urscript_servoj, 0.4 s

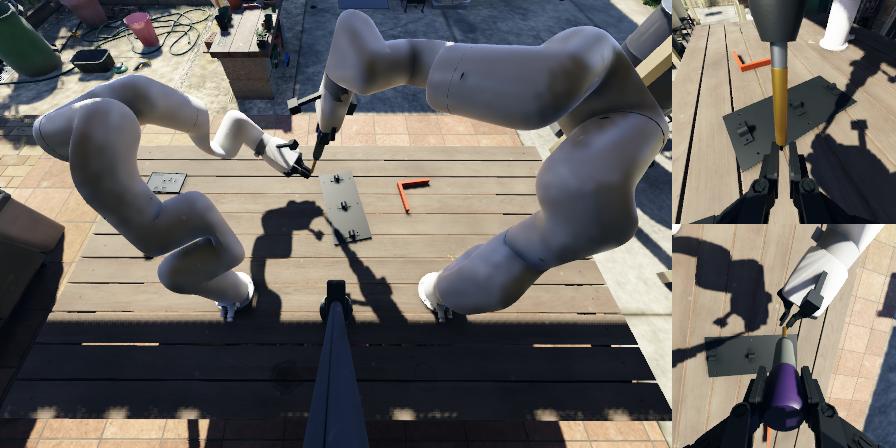R joints 38 -2 3 110 10 58 -66, 439 37 313, 9 27 -96, 97 20 15, 34. L joints -32 28 39 123 47 63 -136, 465 115 112, -29 -82 -50, -94 34 0, 10. Camera -97 0 788, 46 0 -89, 0 -100 0
servoj([0.6645, -0.0347, 0.0472, 1.9152, 0.1783, 1.0163, -1.1555]) # right
rq_move(156) # right
servoj([-0.5579, 0.4805, 0.6791, 2.1435, 0.8167, 1.1034, -2.3806]) # left
rq_move(226) # left

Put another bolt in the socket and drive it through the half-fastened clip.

servoj([0.6637, -0.0579, 0.0487, 1.9165, 0.1690, 1.0406, -1.1476]) # right
rq_move(255) # right
servoj([-0.5850, 0.5080, 0.6291, 2.0926, 0.7436, 1.1586, -2.3709]) # left
